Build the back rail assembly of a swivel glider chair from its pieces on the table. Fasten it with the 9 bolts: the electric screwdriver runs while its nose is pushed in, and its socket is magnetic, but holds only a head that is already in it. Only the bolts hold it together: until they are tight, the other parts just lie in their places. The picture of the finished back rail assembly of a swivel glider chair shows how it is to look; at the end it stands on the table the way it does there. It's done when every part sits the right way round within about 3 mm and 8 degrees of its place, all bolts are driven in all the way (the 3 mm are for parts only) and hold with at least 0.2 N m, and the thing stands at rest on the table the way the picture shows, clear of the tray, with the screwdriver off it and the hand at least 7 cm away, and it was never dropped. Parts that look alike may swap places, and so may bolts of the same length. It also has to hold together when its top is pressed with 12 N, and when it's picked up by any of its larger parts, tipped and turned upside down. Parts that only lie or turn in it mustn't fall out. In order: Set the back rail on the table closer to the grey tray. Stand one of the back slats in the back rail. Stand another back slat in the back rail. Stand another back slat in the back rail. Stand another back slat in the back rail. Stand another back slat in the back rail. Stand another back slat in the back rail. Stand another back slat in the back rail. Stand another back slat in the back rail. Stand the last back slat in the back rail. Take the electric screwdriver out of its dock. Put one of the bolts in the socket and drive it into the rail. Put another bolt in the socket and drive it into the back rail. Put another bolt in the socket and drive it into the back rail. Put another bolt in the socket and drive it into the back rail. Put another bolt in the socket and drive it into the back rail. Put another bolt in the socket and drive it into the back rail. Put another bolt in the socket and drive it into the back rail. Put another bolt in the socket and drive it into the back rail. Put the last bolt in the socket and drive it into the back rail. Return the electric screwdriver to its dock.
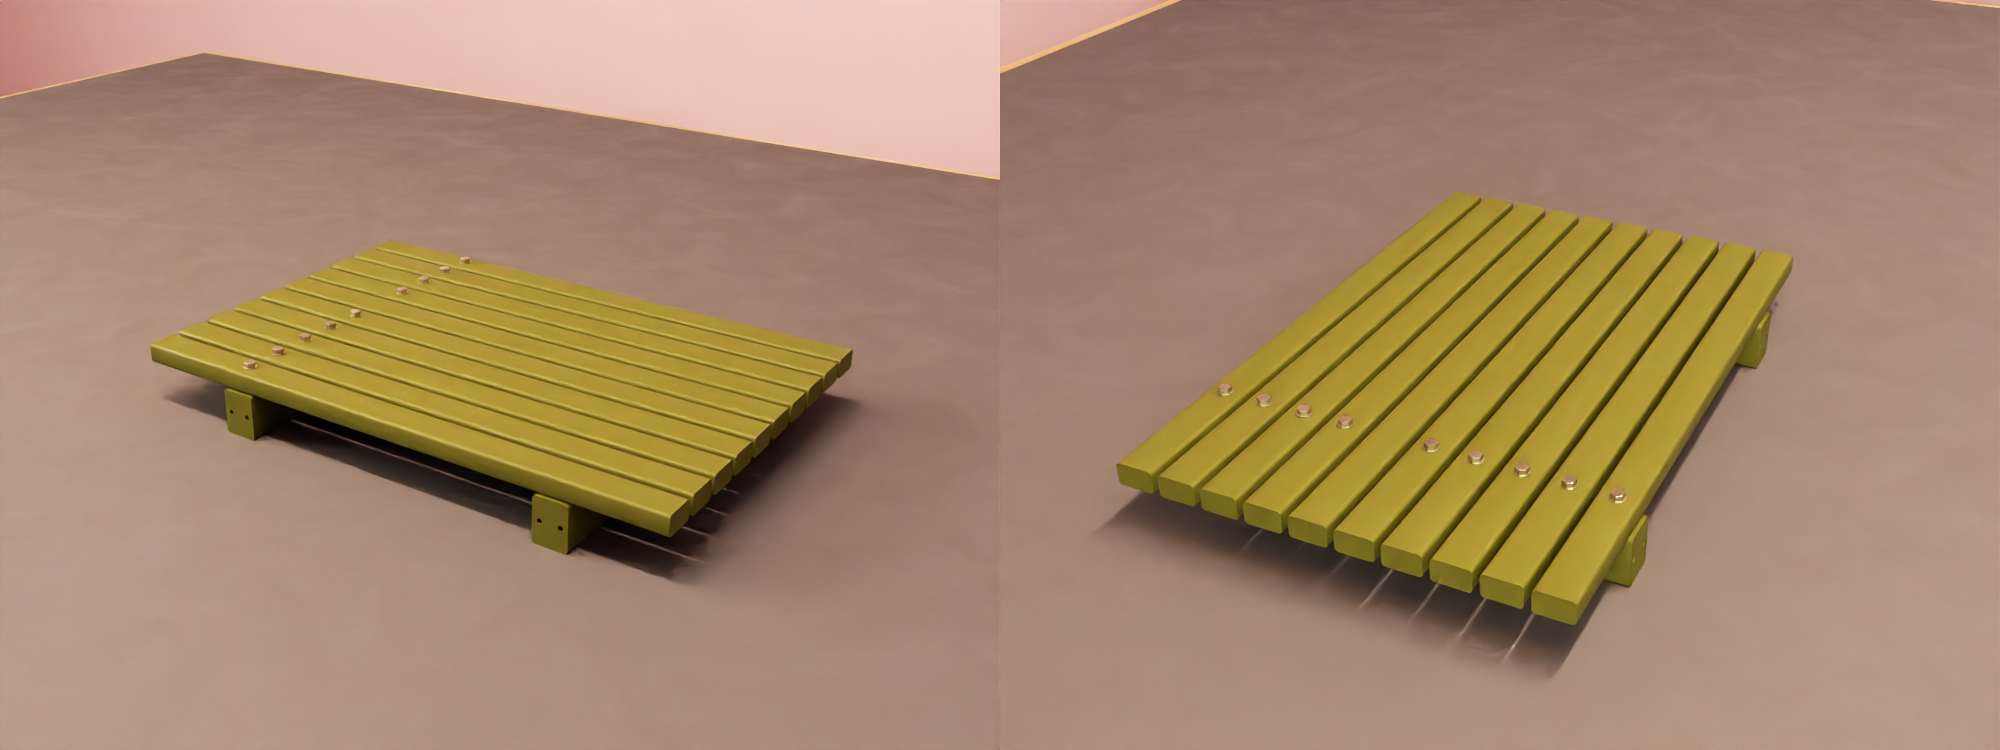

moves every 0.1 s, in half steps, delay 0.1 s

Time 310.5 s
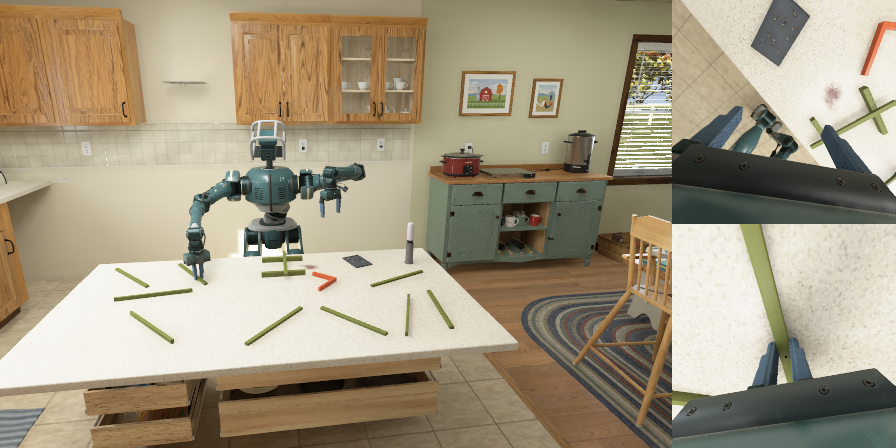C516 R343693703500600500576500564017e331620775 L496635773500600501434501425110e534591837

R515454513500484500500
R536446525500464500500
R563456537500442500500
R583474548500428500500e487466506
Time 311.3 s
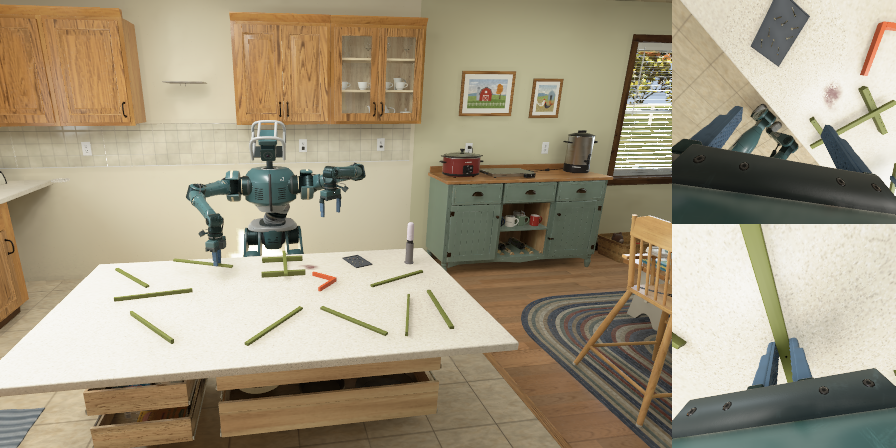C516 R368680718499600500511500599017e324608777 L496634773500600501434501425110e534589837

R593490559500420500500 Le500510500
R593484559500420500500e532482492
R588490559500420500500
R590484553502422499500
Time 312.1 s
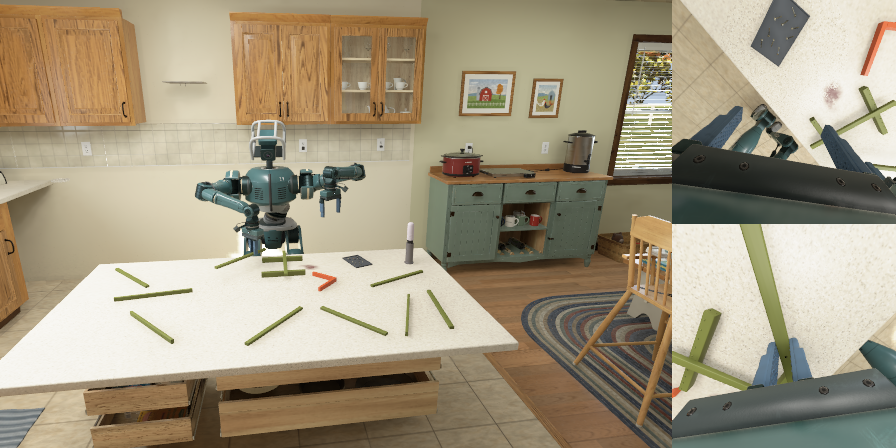C516 R409675744500600499409500541017e341605773 L496635773500600501434501425110e534591837

R589494554500422500500
R588498552500424500500
R569518541500440500500
R544540528500460500500e542518501
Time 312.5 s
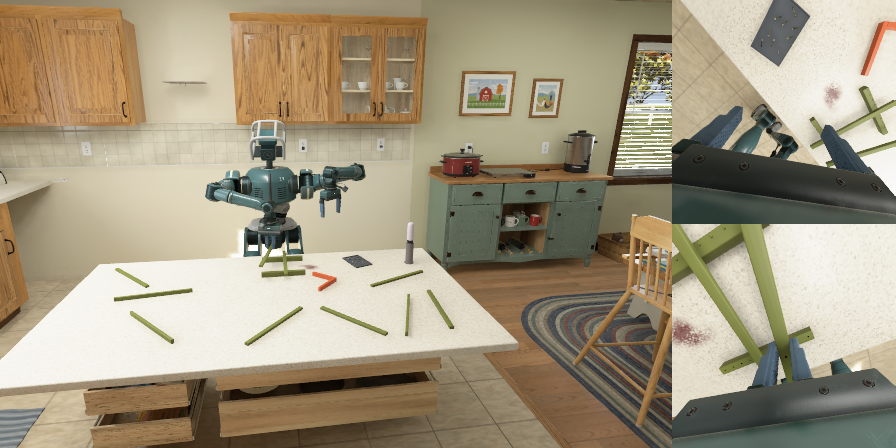C516 R425674754500600500400500493017e355606772 L496635773500600501434501425110e534591837

R519546513500482500500
R506534504499494498500
R500518500
hold
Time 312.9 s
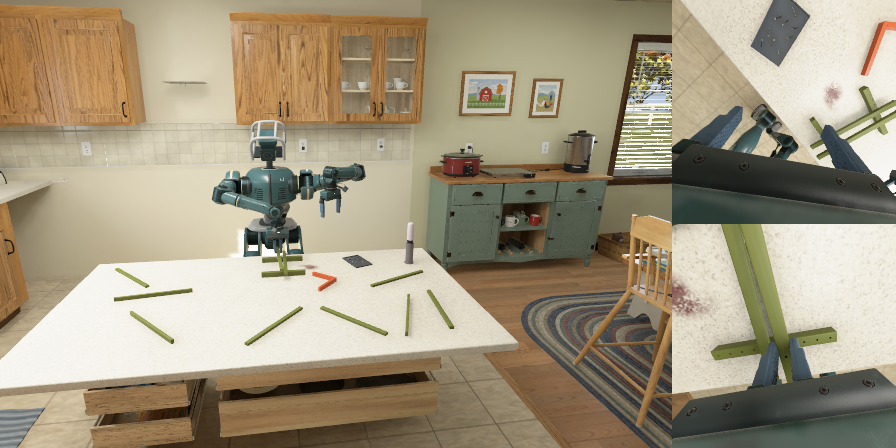C516 R429683757500600500402500480017e357610772 L496635773500600501434501425110e534591837

hold
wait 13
R500502500
R500510500503500501500
R500516500
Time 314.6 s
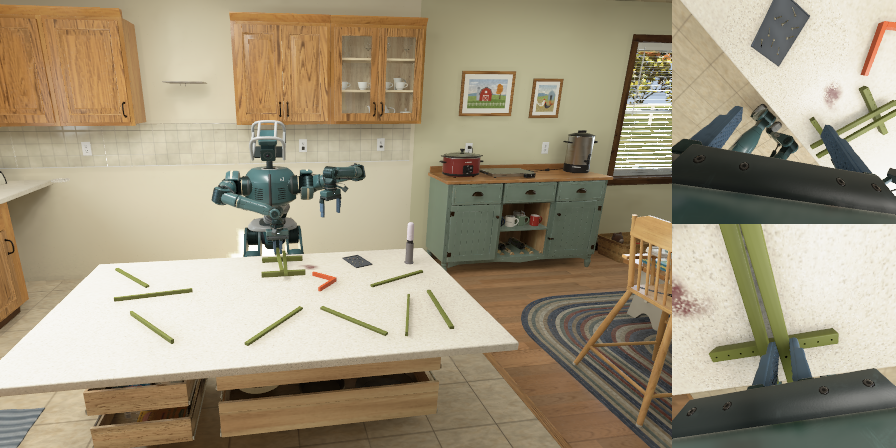C516 R429683757500600500402500480017e358610772 L496635773500600501434501425110e534591837

R502516499
R502510499
R502508499
R502508499
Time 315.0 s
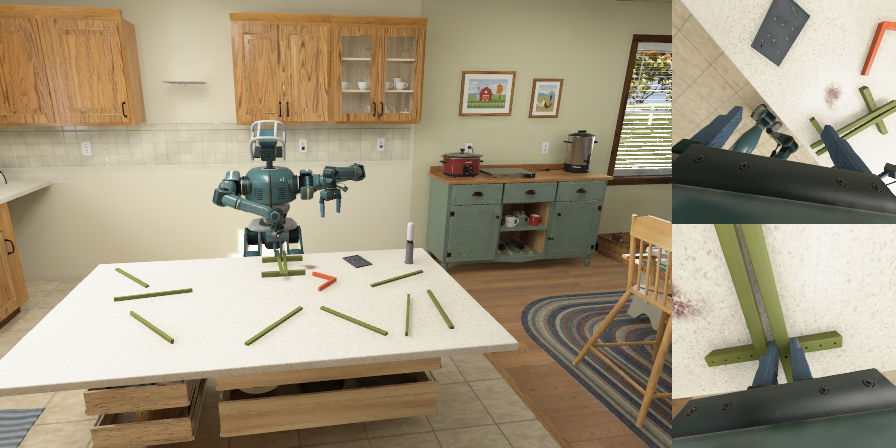C516 R429686757499600501402500480017e358612772 L496635773500600501434501425110e534591837

R499506498
R499504498
R499504498
R499504498500500500500
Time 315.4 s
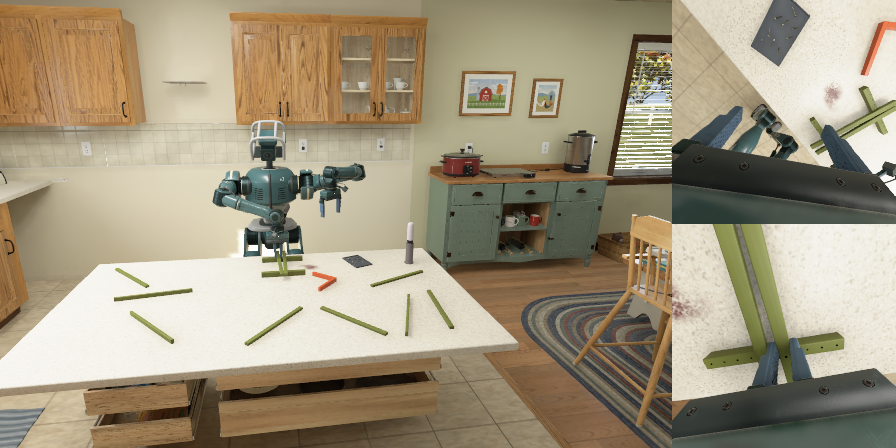C516 R429687757500600500402500480017e358612772 L496635773500600501434500425110e534591837

R499502498
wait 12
R500500500
R499500503
hold
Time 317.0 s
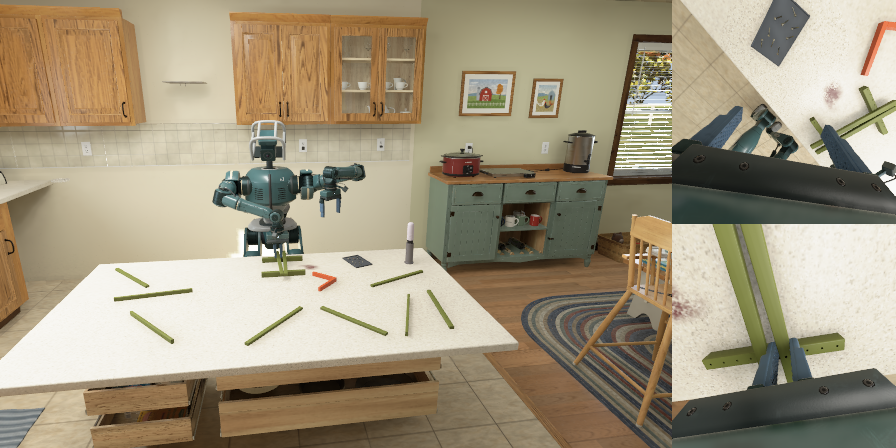C516 R429687757500600500402500480017e358612772 L496635773500600501434501425110e534591837

hold
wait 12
R500500500500500500515
R500500500500500500506
hold
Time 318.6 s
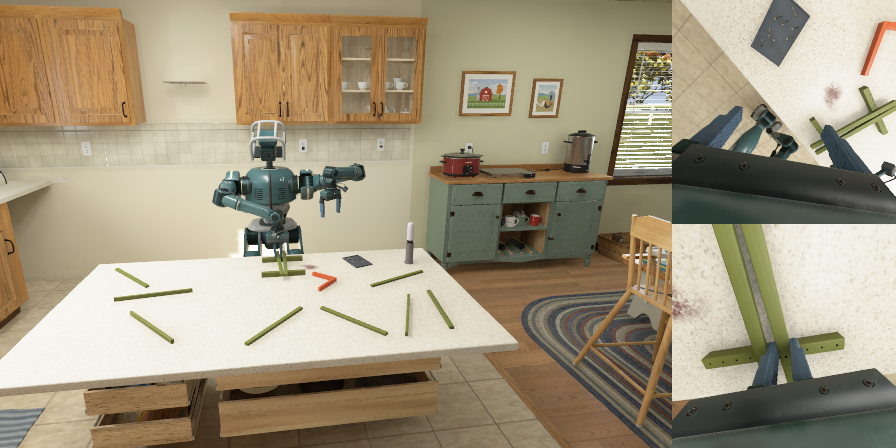C516 R429687757500600500402500480025e358612772 L496635773500600501434501425110e534591837

hold
R502500499501500497500
R499496494502506490500
R499494489503512479500
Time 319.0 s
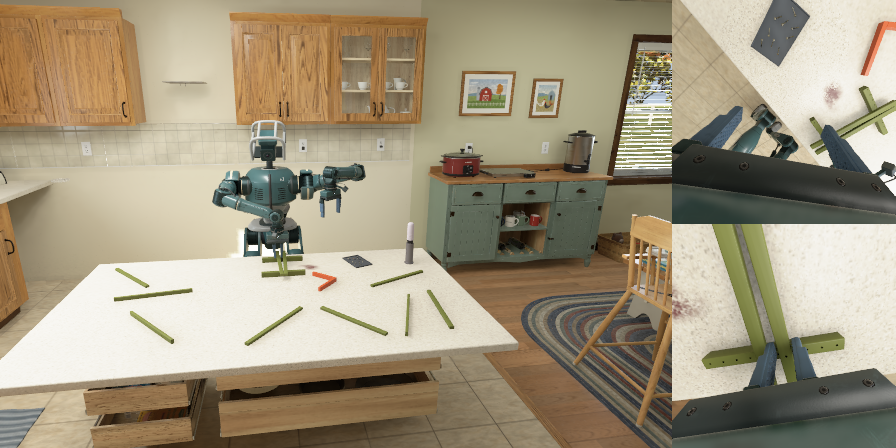C516 R429687757501600500402501480023e357613772 L496635773500600501434500425110e534591837

R498492492506510469500
R499494498506504464500
R500494500505500467500
R500496500505500472500
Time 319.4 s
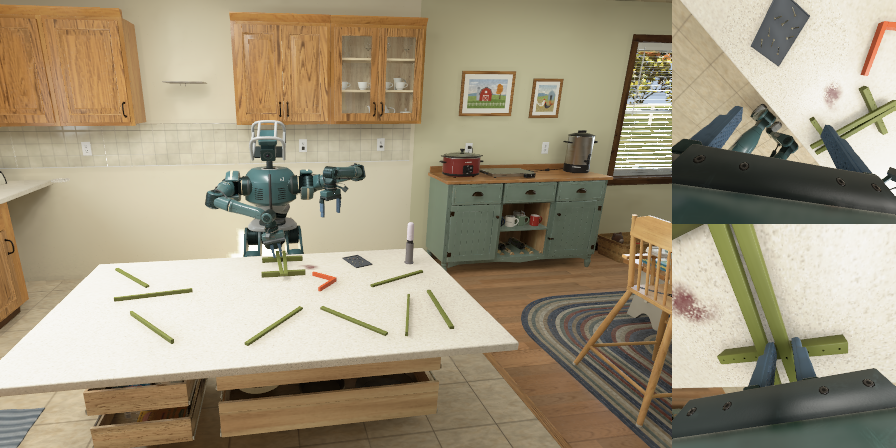C516 R429686755523597504404524486023e344617772 L496635773500600501434500425110e534591837

R504498500502500481500
R507500501
R512500501
R513502500
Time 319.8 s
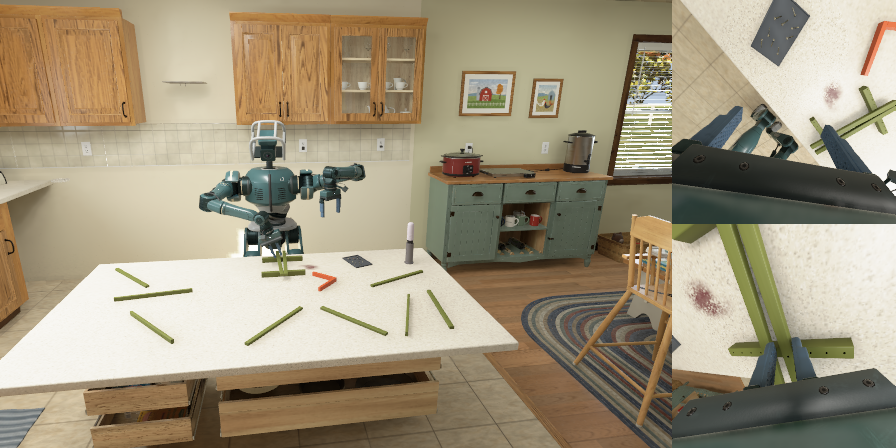C516 R431685755534594505407534487023e341619773 L496635773500600501434500425110e534591837

R512502501
R509500500
R504500500
R503500501
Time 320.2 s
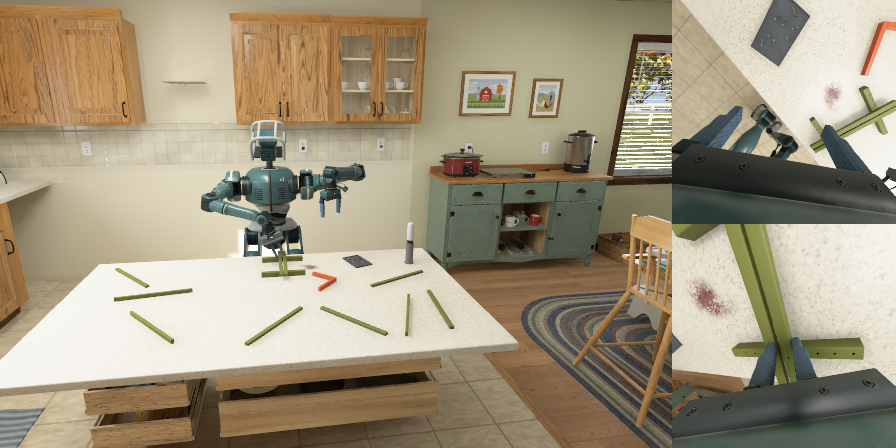C516 R432686756534594505407534487023e343619773 L496635773500600501434501425110e534591837

hold
hold
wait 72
R497492499
R492478497
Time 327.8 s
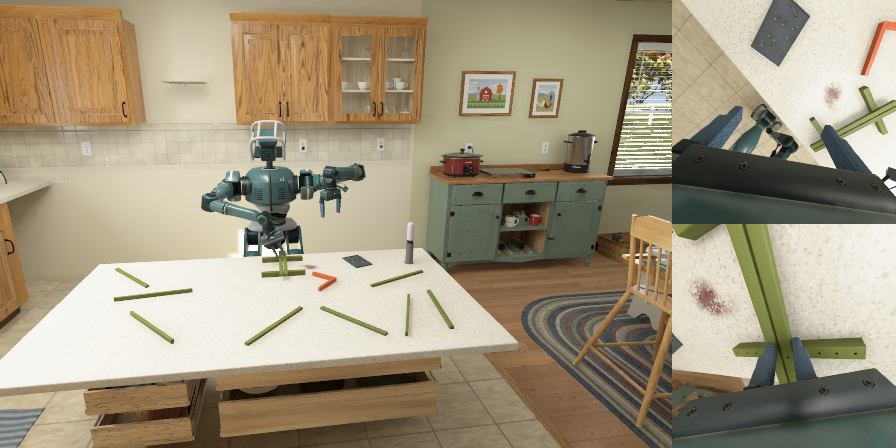C516 R433686756534594505407534487023e343619773 L496635773500600501434501425110e534591837

R485452496
R478428499
R456424500500500504500e461450507
R426440497500500509540
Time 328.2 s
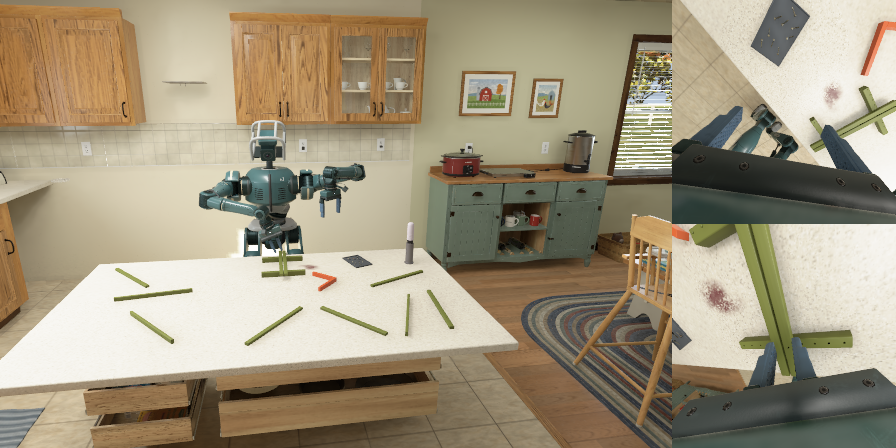C516 R429674755534594505407534487023e337611773 L496635773500600501434500425110e534591837

R403454494499500512540
R394458494499500512540
R395458495500500513540
R396456495500500513540
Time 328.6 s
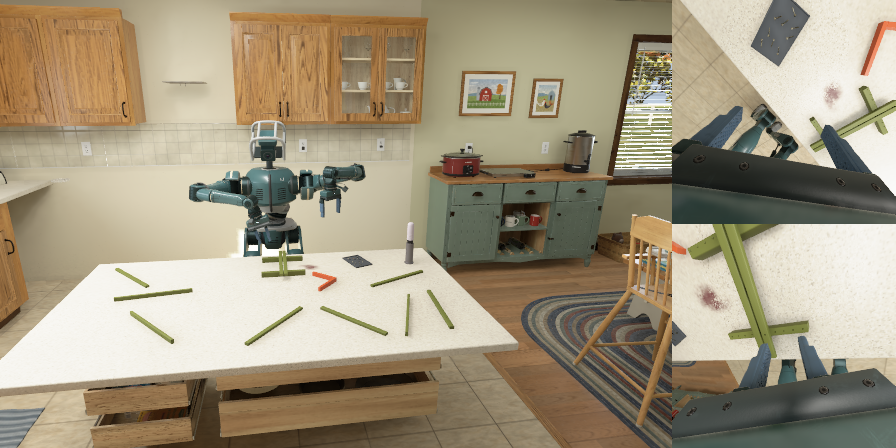C516 R408664754526596503404526487048e321605778 L496635773500600501434500425110e534591837

R398456494500498513540e436470534
R401456495497498512540
R401456495497500512540
R399456496500500513500
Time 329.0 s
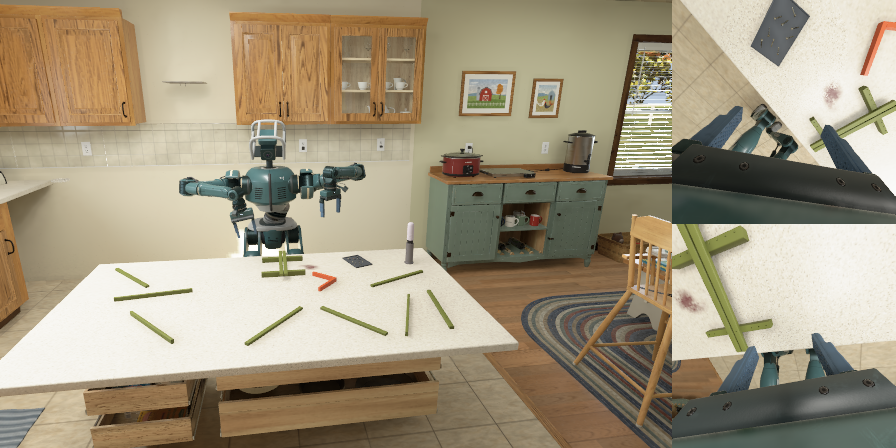C516 R387654753517598502403518486084e308600786 L496635773500600501434500425110e534591837

R398454494500500513500
R399454496500500513500
R397456496499500512500
R397456496499500512500e459488545
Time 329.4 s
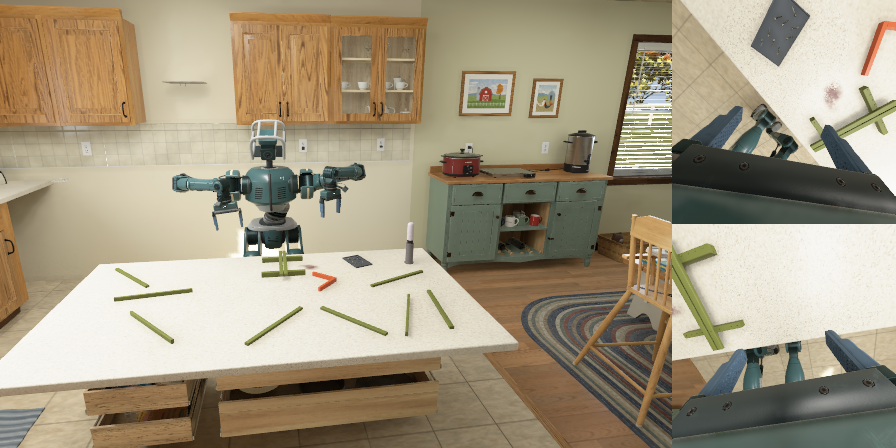C516 R366644752509600501401509486110e298598795 L496635773500600501434500425110e534591837

R405460495499500512500
R423466496499500512500
R444474497
R462482500500500504500
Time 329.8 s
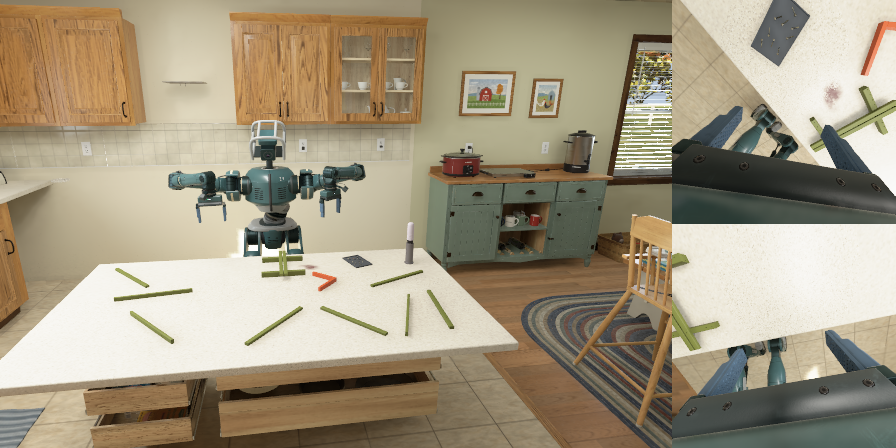C516 R347637751501600500401501486110e292597802 L496635773500600501434500425110e534591837

R480490500
R493498499
hold
hold
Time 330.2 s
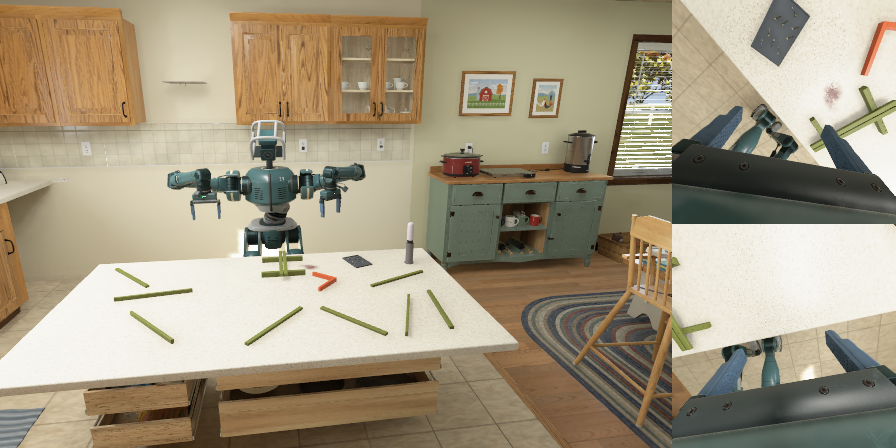C516 R343635751500600500401500486110e291597803 L496635773500600501434500425110e534591837

R500500500
hold
B500499498
B500496493
B500491484
B499485474
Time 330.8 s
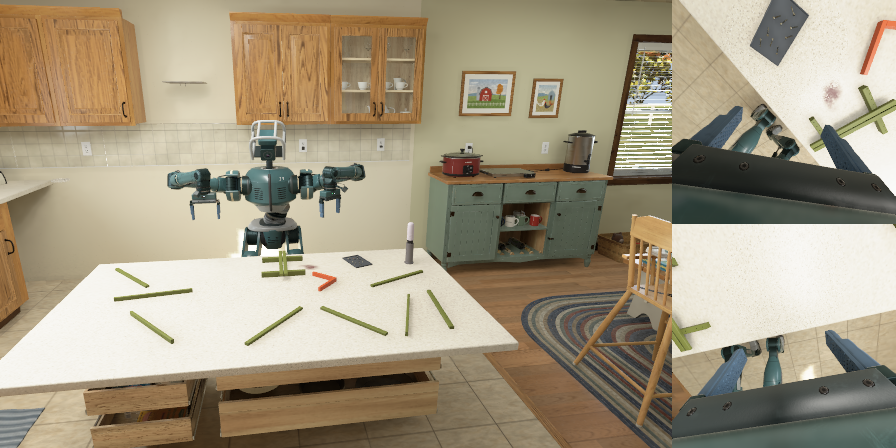C516 R341635752500600500401500487110e288597805 L494635772500600501433500426110e531591834

B498480465
B498476458
B498472451
B498468445
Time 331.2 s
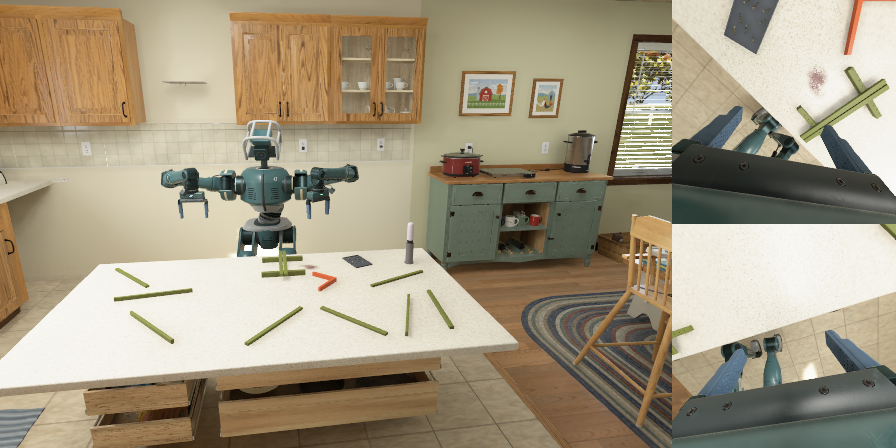C516 R320635760500600500400500498110e271597820 L474635763500600501425500434110e517591819

B497465440
B497464437
R500500500501500502500 B496463435
B496463434
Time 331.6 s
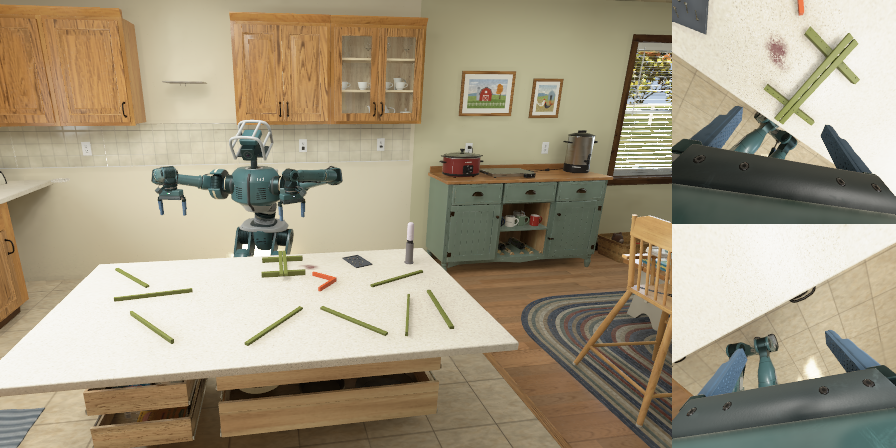C516 R287635776500600500401500516110e249597845 L439635752500600501414501448110e490591800

B497463435
B497464437
B497466440
B497469445
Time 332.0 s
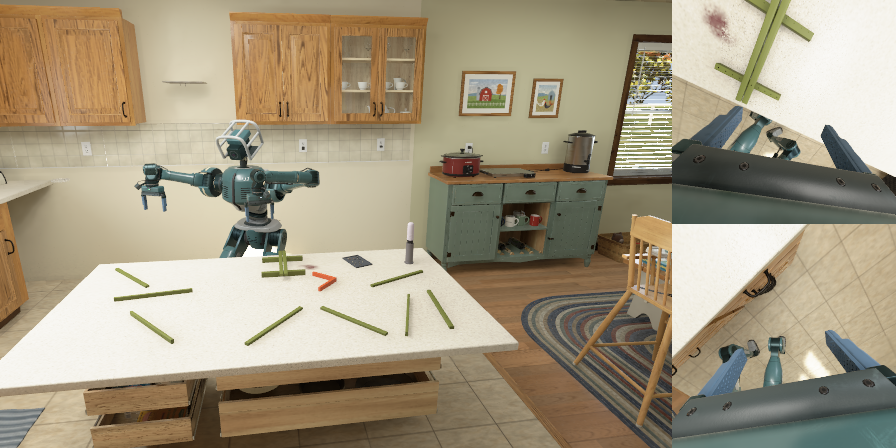C516 R252635804500600500407500537110e232597875 L396635748501600501405501467110e460591785

B498472451
B498476458
B499481465
B499486473
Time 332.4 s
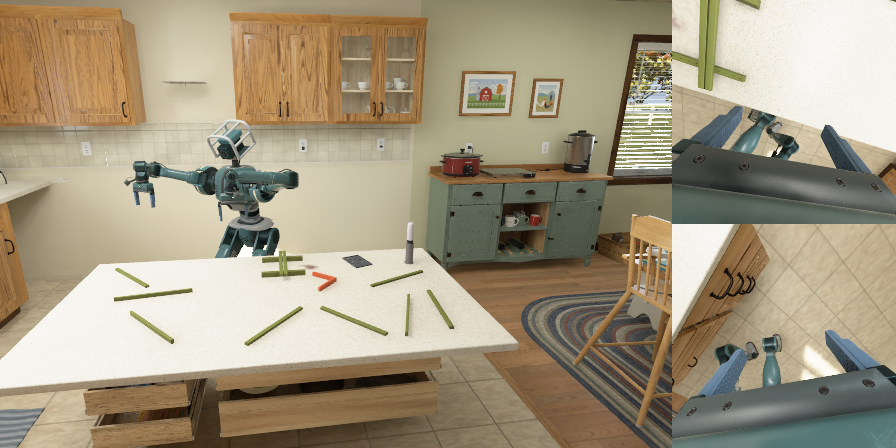C516 R236635822500600500412500547110e224597897 L372635750501600501402501479110e438591778

B500490483
B500495492
B504497498
B511494498
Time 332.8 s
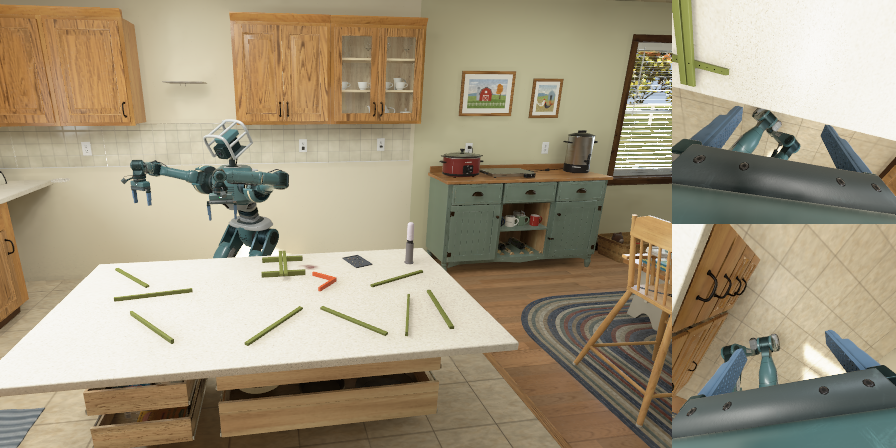C516 R230635830500600500414500551110e222597902 L363635751501600500401501483110e432591777

B522487497
B532480494
B540474493
B546471492
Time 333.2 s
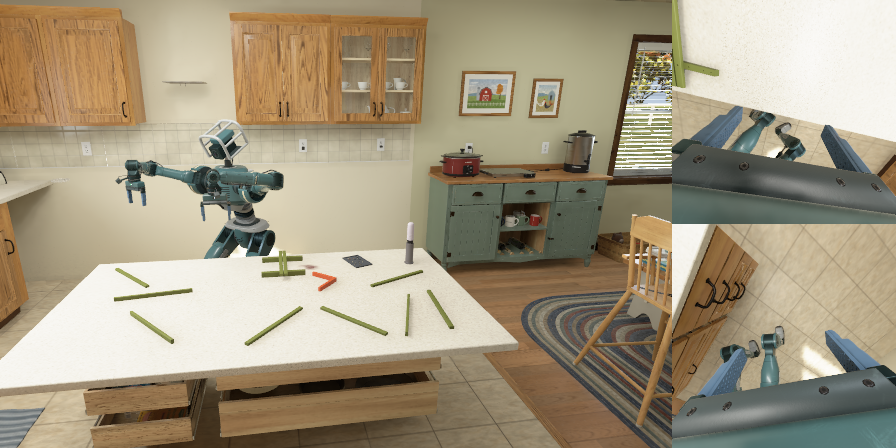C516 R219635825499600500415499552110e209597898 L351635745500600500401500484110e418591769

B551468491
R500500500 B555466490
B557464490
B557464490
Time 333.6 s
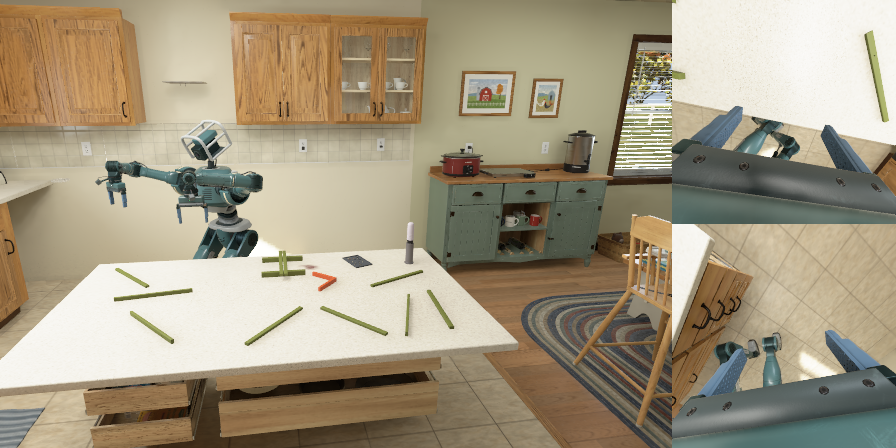C516 R194635818499600500416499554110e185597890 L324635734500600500401500487110e391591756

B555465490
B552468490
B546471492
B539476493
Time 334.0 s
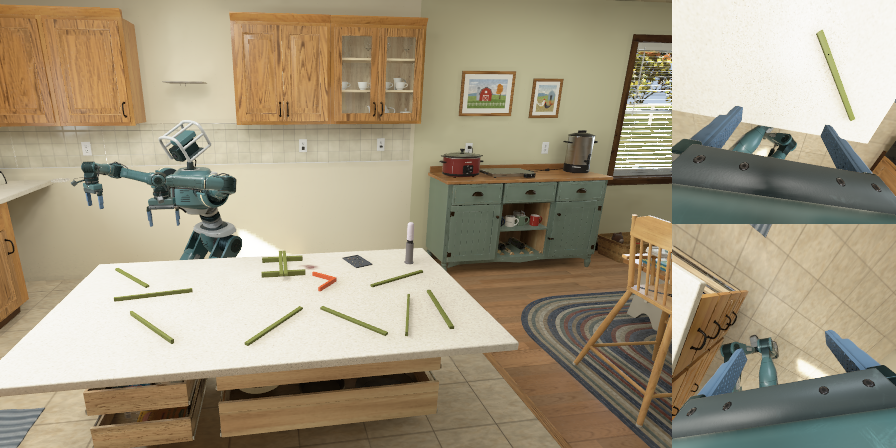C516 R165635809500600500418500557110e162597883 L292635721501600501400501490110e363591743

B531481494
B522486496
B513492498
hold
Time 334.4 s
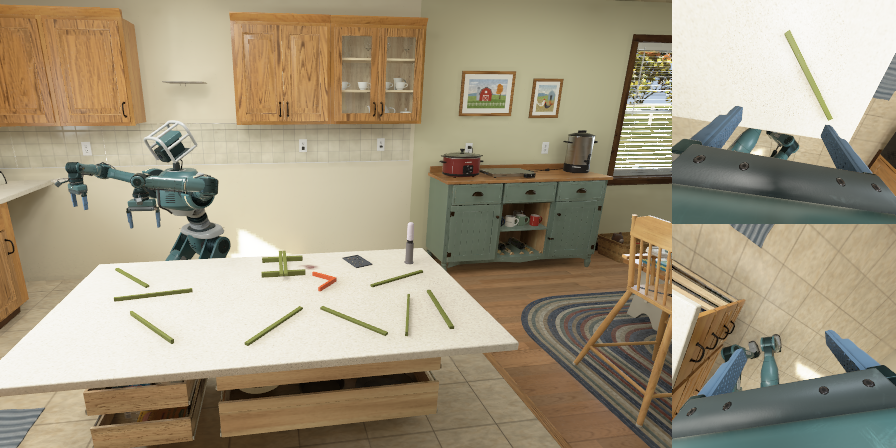C516 R154635806500600500419500558110e151597880 L280635717501600501400501491110e351591737

hold
hold
hold
hold
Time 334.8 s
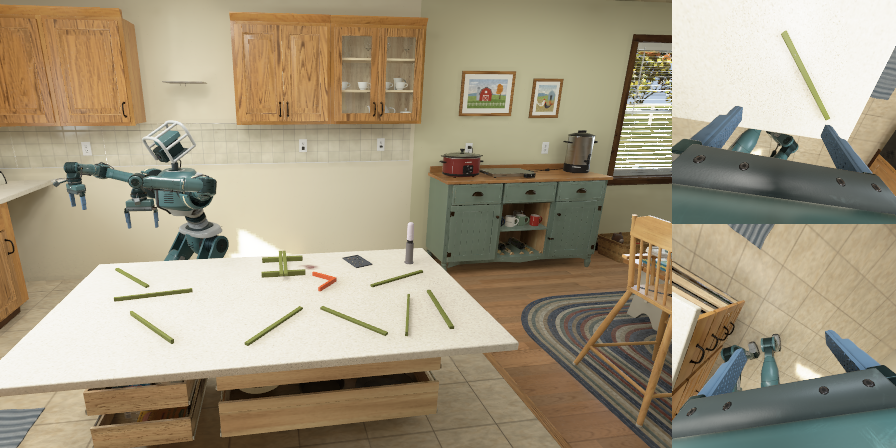C516 R154635807500600500419499558110e152597880 L280635717500600500400501491110e351591737

hold
hold
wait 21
L502500499500498500460
L507508490500490500460
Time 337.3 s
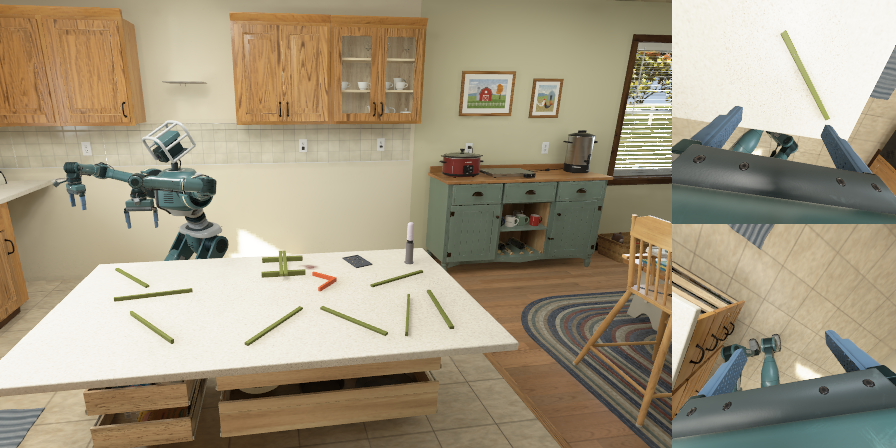C516 R154635806500600500419499558110e152597880 L280635717500600500400501491106e351591737

L514518478500478500460
L523532454500460500460
L531544433500442500460
L537554422500432500461
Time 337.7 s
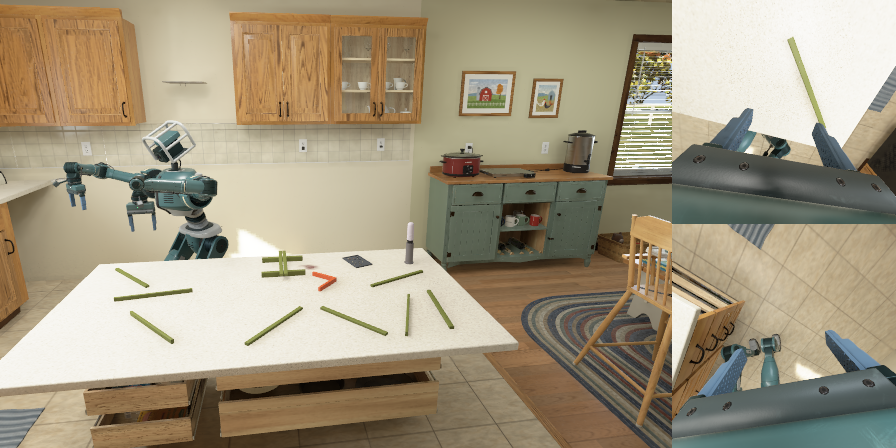C516 R154635806500600500419499558110e152597880 L284641708500600501407501464070e353594737

L542558419500426500500
L542560419498426501500e500514496
L541560417498424501500
L541558415499426498500
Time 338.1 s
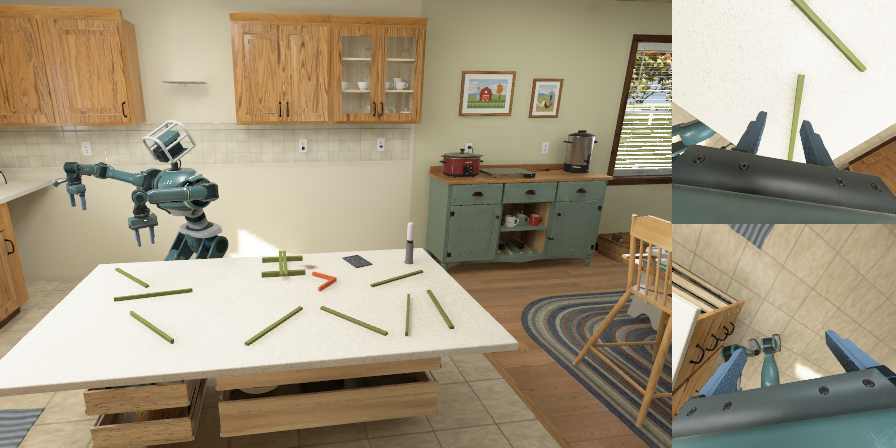C516 R154635806500600500419499558110e152596880 L292652693500600501434501425040e353598736

L542560413499424498500
L542562413498424501500
L543562412498426501500
L542564415498428501500
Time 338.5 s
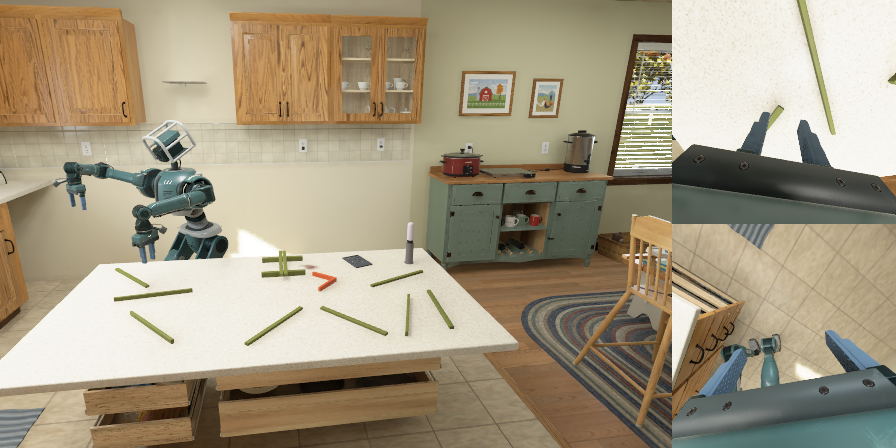C516 R154635806500600500419499558110e152596880 L301665675500600501484501401040e346603732

L537566422497432499500
L523568444497450499500
L507566468498472501500
L500552487
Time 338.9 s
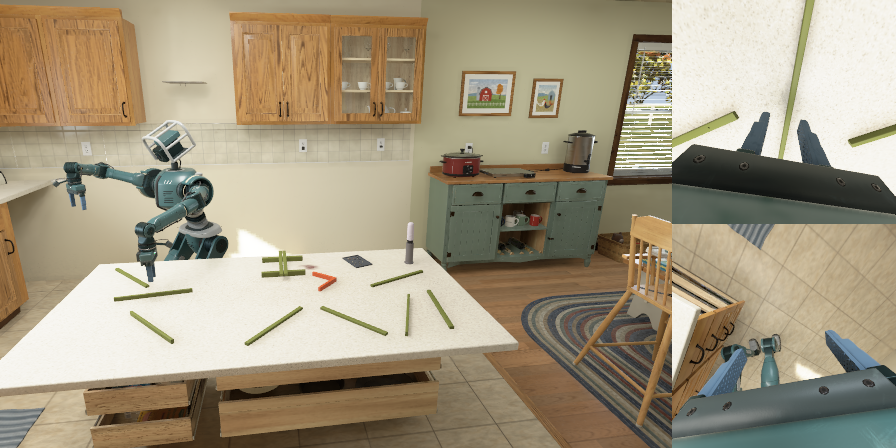C516 R154635806499600500419499558110e152596880 L308679661500600501526501403040e334611729

L500534496
L499516498500500500500
hold
hold
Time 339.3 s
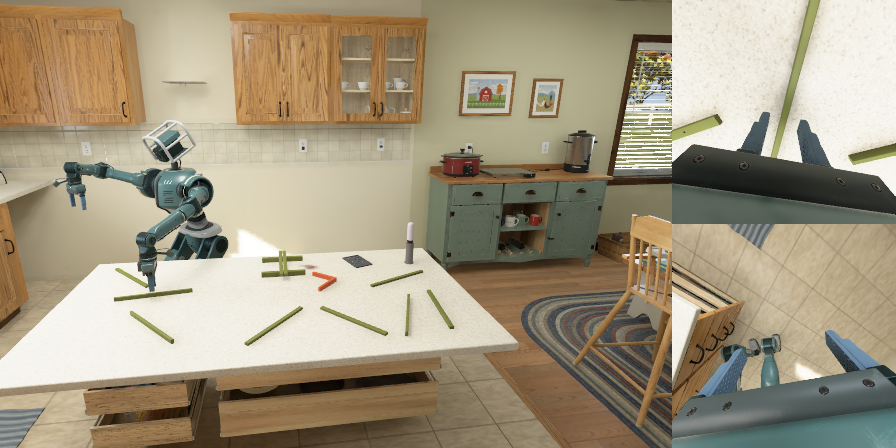C516 R154635806500600500419499558110e152596880 L308685660500600501529501404040e332614728

hold
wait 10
L500502500
L500510500
L500522500
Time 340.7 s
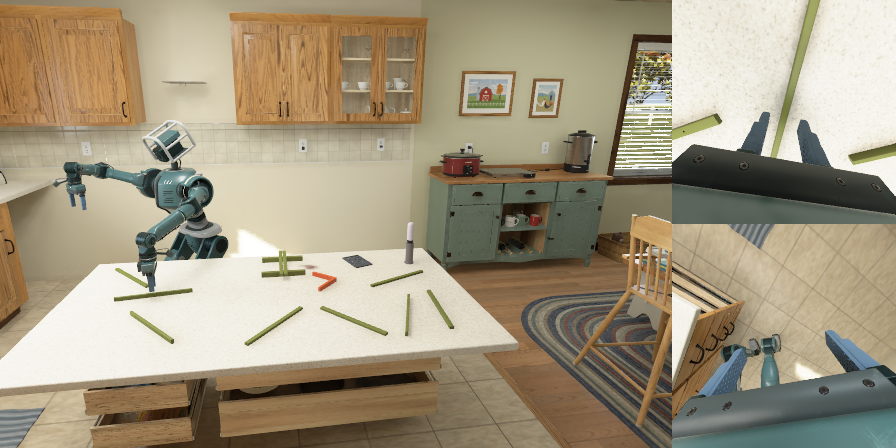C516 R154635806500600500419499558110e152596880 L308686660500600501528501404040e332614728

L500530500
L500530500497502499500
L500526500
L501520502500500500500
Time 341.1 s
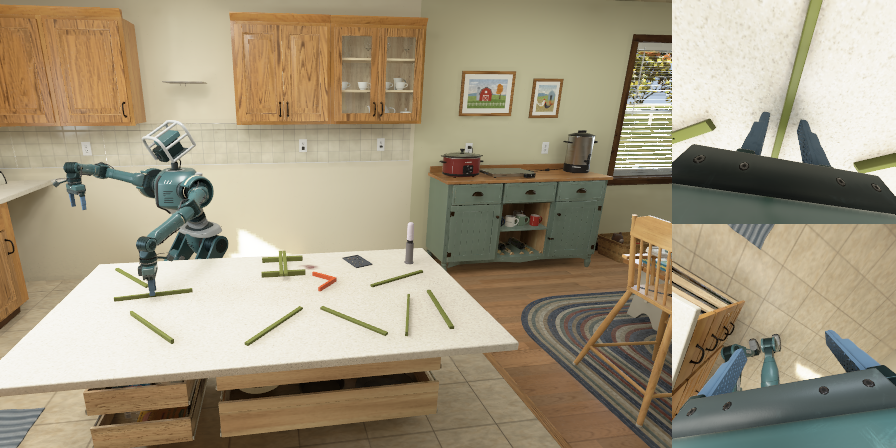C516 R154635806500600500419499558110e152596880 L308692660500600500528500404040e331617728

hold
L500504500
L500500500500500500460
hold
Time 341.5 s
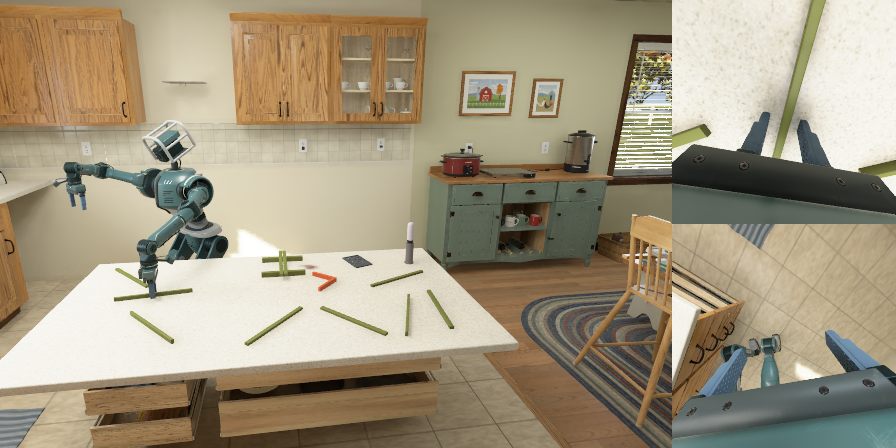C516 R154635806500600500419499558110e152596880 L308694660500600500528500404040e331618728

hold
hold
hold
hold
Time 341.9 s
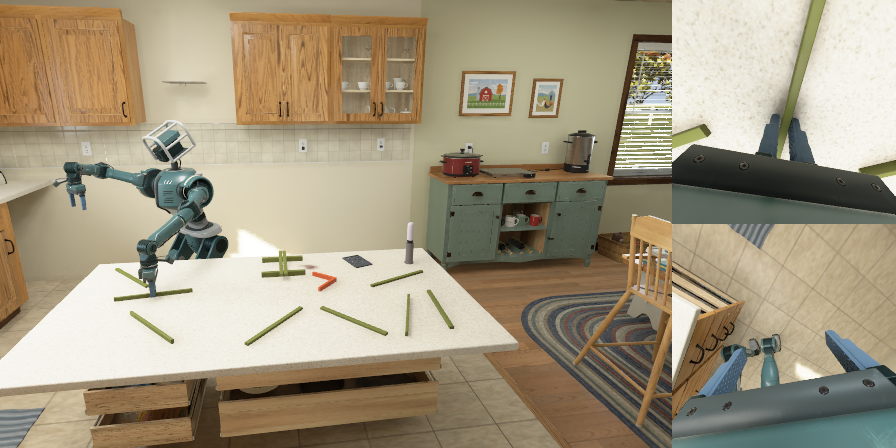C516 R154635806500600500419499558110e152596880 L308693660500600500528500404010e331618728

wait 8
R502500499500500500460 L500496500
R503500497499500498460 L502482499
R507500492498500496460 L499460503500502500500
R514498487496500495460 L491434509501506502500
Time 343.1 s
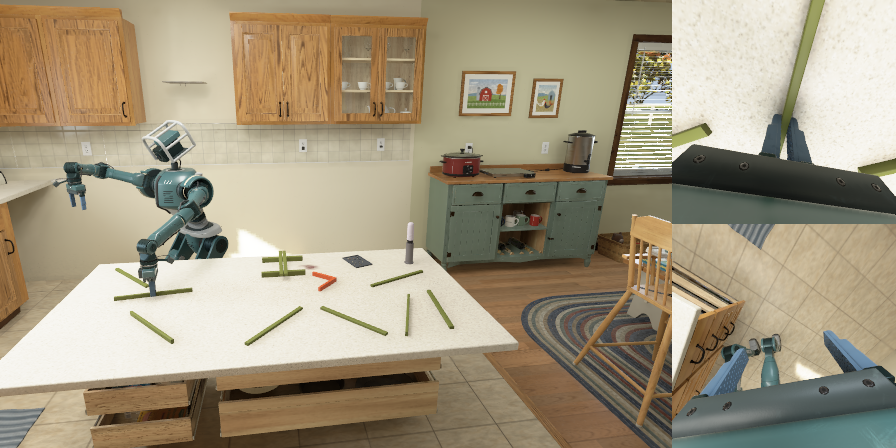C516 R154635806500600500419500558097e151596879 L308691660500600500528500404010e332616728

R520496482495500494464 L474424521502516505500e524450504
R529496476493500490500 L447436542506532508500
R534496469491500489500 L424456559508546512500
R539494465490500487500 L417466569507554516500
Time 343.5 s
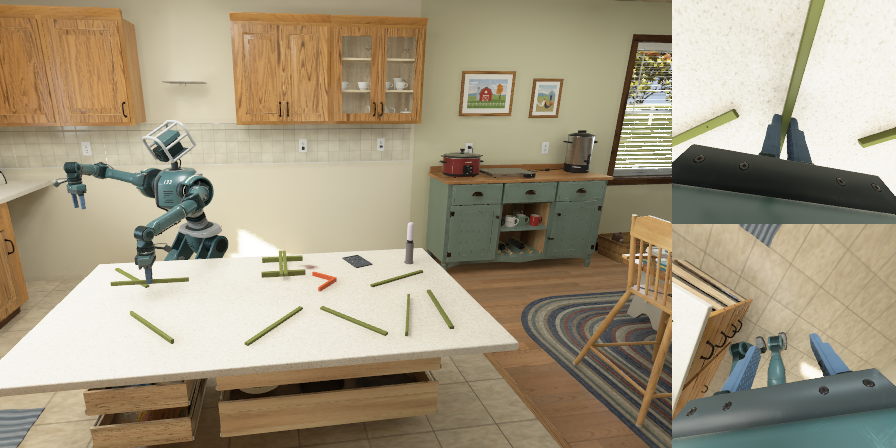C516 R160634801507600495419509558056e151596877 L298677668495600504506504400010e338607729

R542492463489500485500 L418468571507554519500
R542492463489502485500 L417470569505554520500
R541492464489500485500 L414470568505554520500
R539494465488500483500 L414470568503554521500
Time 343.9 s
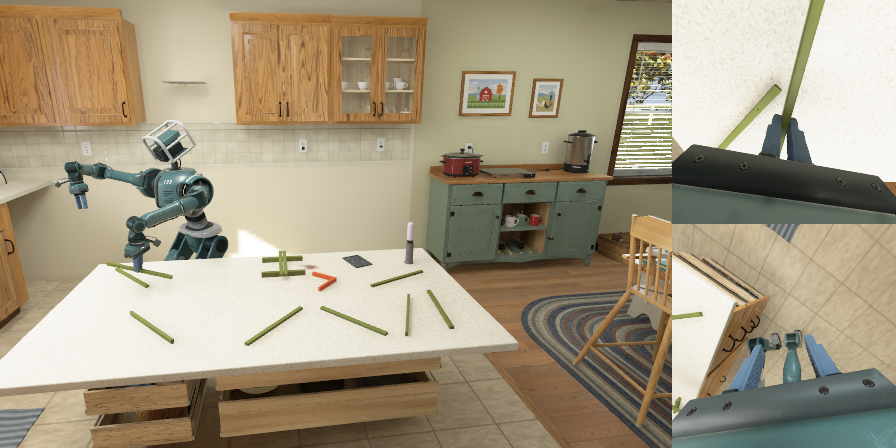C516 R169632793517598487421522557056e151596873 L280670682484598511466506406010e340605730

R541494464488500483500 L411472569501554522500
R539494465489500485500 L411476569499554522500e483494497
R538492463489500485500 L410476568497552523500
R538490463488500483500e501498484 L413472564496550526500
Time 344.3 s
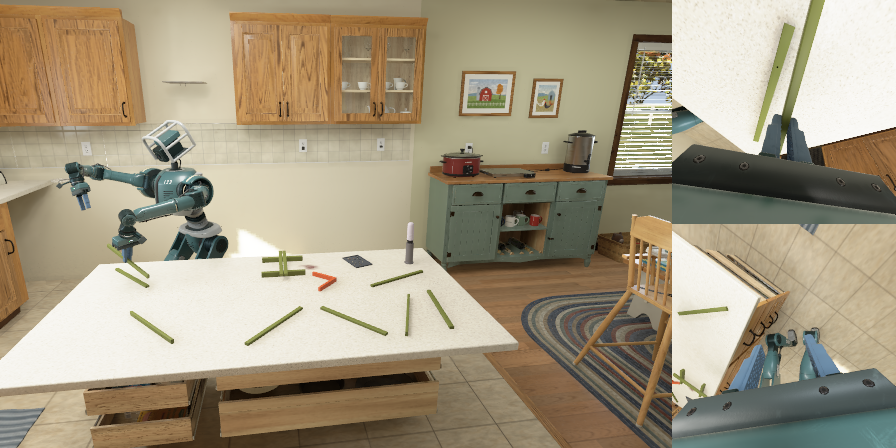C516 R178631785528594479424535555056e151598869 L262665697475595519432497427010e337604729

R542492461488500483500 L414470566495552527500
R542496461488502483500 L416470567493550527500
R543502460488502483500 L417472569493550527500e472500495
R542510463487500482500 L416472567491550528500
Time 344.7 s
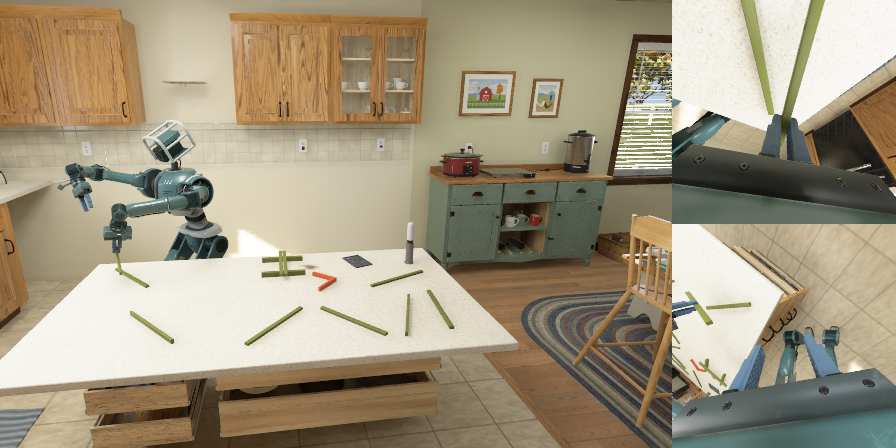C516 R185630778538588472429547552056e151599865 L246659709466591525414481453010e331605728

R540516468487500482500 L412470567490548531500
R534526473488500483500 L413470569490546531500
R529530478489500485500 L415472570488546532500
R523532483490500487500 L415474570485546533500e453504497
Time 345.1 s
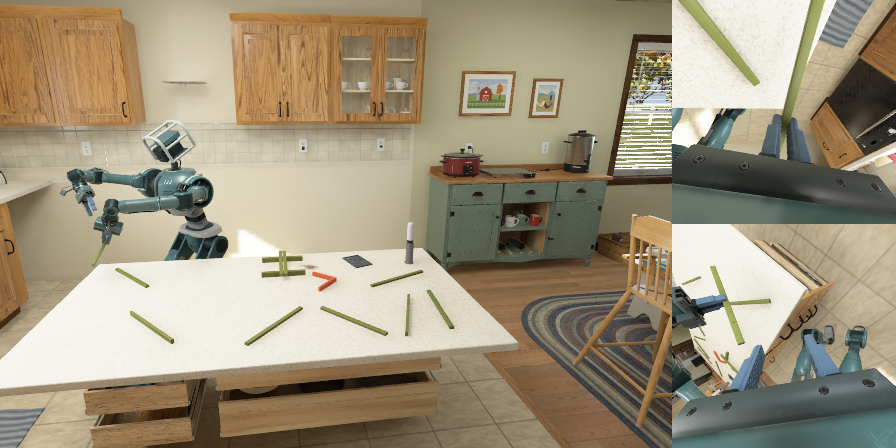C516 R194635771549579464436561547056e151604863 L225652726456583533411456492010e322607727

R518530487491500489500 L416486567483546534500
R514526492491500491500 L420510565482548537500
R512522492494500492500 L429534557482544537500
R509514491495502494500 L448548539484536532500
